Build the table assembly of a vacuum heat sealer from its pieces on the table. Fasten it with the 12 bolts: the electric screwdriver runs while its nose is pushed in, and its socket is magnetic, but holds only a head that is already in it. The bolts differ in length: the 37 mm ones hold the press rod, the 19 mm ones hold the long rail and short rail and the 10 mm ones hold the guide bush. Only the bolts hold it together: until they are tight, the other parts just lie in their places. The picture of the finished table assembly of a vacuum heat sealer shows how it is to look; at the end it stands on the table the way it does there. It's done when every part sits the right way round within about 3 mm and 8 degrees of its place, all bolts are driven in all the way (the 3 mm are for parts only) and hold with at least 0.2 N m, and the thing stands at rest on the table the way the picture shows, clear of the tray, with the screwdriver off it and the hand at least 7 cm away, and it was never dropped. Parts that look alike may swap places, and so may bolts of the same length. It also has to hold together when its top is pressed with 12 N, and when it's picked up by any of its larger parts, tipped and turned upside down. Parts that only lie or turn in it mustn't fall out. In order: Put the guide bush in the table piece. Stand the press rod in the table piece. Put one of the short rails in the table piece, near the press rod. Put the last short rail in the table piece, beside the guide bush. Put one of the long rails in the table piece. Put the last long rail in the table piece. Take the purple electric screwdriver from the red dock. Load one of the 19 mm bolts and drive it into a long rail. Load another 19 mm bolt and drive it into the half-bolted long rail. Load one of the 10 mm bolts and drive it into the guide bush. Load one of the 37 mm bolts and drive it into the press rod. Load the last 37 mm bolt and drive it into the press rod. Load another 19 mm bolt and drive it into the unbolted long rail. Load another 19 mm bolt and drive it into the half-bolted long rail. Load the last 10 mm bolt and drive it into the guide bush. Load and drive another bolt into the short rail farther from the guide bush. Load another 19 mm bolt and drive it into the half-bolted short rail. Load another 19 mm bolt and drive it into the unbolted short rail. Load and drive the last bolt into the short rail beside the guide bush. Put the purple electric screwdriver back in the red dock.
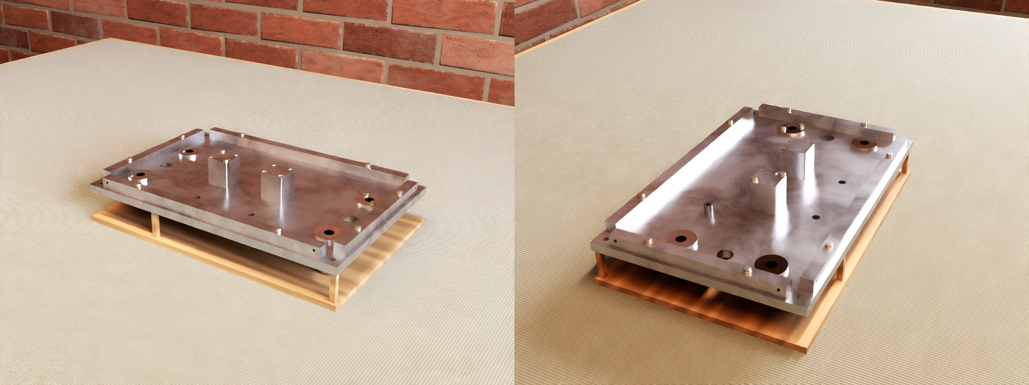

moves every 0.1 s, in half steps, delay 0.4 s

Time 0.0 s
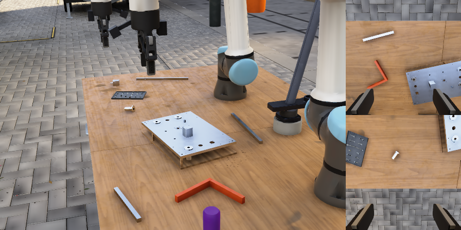C522 R434583637500600500524500403085 L483575518500600500476500597085

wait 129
R500502500500500500461
R501508504500502500500
R501518508500506498500
R502538512500512498500
R502556518499516496500
R506574525499522494500
R506586531497526494500
R507588533497526494500
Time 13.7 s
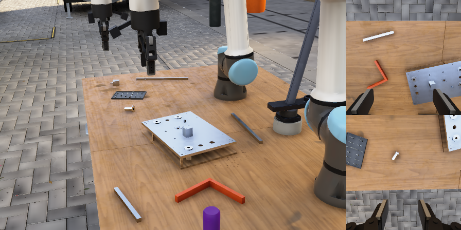C522 R434586638500600500521500402046 L483575518500600500476500597085

R507588533499526494500
R504586532501526494500
R504582530501524496500
R504582530501524496500
R504586532501526494500
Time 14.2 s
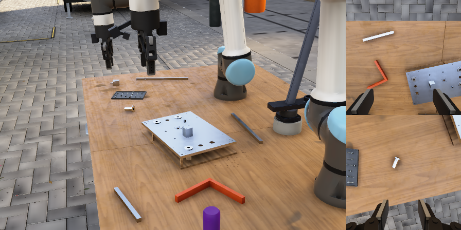C522 R436607646506600497499498400046 L483575518500600500476500597085

R504578528501524494500
R503568524499520496500
R502546516500514498500
R502528512502510500500
R501514504
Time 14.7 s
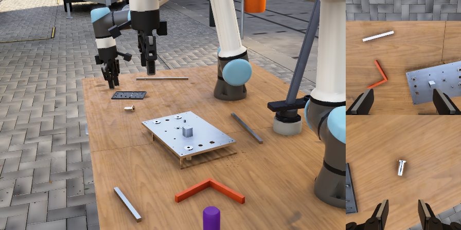C522 R437628653511599496477499403046 L483575518500600500476500597085

R500504500500500500500
hold
hold
hold
hold
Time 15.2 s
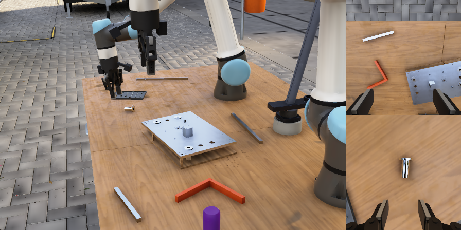C522 R437640657513599495465500406046 L483575518500600500476500597085

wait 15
R506502497503502504500
R515504494503502510500
R531506488507502519500
R544510482512502529500
R557512474515502536500
R563514471516504540500
R563514473516504540500
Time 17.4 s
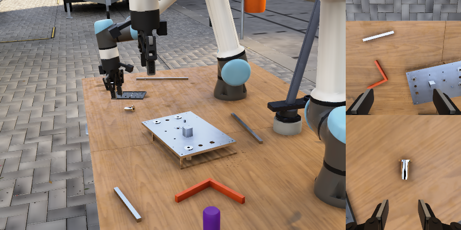C522 R439640656510599496465500406046 L483575518500600500476500597085

R557512476513502537500
R544510482510502527500
R527506488506502517500
R513504494
R504502497502500502500
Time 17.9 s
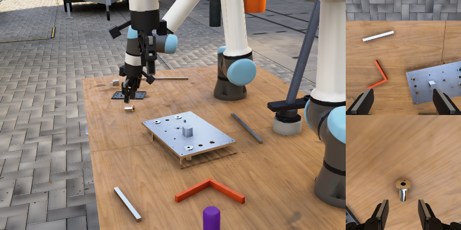C522 R453644650478597509462500407046 L483575518500600500476500597085

hold
R500500500500500500500
hold
hold
hold
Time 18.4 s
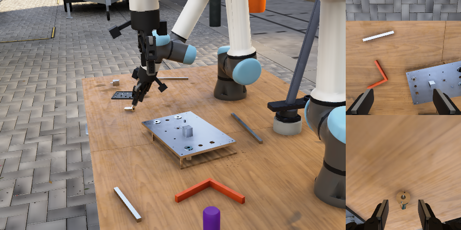C522 R460645647464592515461500408046 L483575518500600500476500597085

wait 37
R500502500
R498506500
R496512503
R494516503
R492522503
R491524505
R491524505
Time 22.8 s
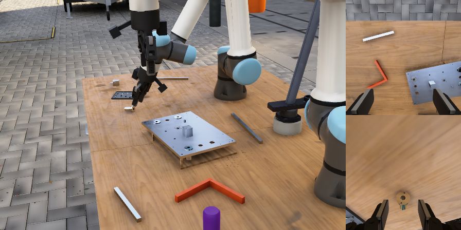C522 R460646647464592515461500408046 L483575518500600500476500597085

R492520503
R494514501
R496508501
R498504502
hold
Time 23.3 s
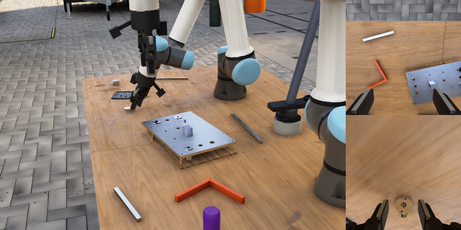C522 R458650648464592515461500408046 L483575518500600500476500597085

R500500500
R500500500500500500460
R500500500500500500460
R500500500500500500460
hold
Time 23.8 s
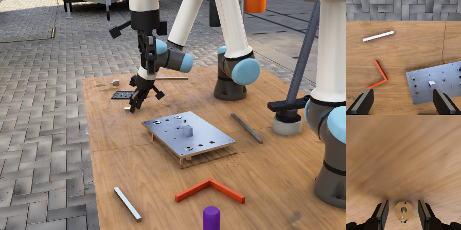C522 R457653649464592515461500408046 L483575518500600500476500597085

hold
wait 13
R500492500 L505500491
R500482498 L513500478
R503466495502498500500 L526500458
R507454493504496497500 L540500438
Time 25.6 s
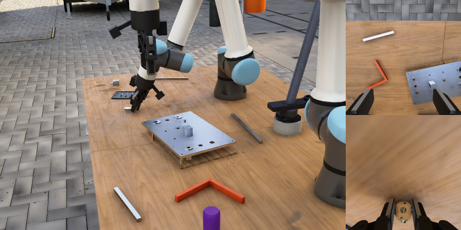C522 R457653649464592515461500408027 L483575518500600500476500597085

R517448477507490495500 L550500424
R529448462515480492500 L555500416
R543454446523472489500 L554498412
R555460432524466485500 L556498409
R562462423526462480500 L558498409
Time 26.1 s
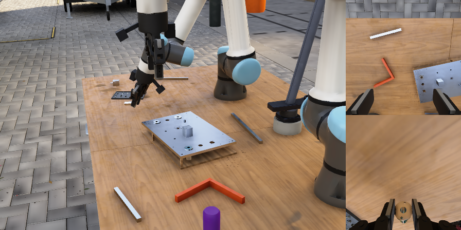C522 R458647648464592516462501407027 L489576509500600500476500597085

R560464423527462478500 L554500412
R562466421527460476500 L556500407
R563470418525460474500 L556500407
R563476416525460474500 L558500409
R564480412524460472500 L558500409
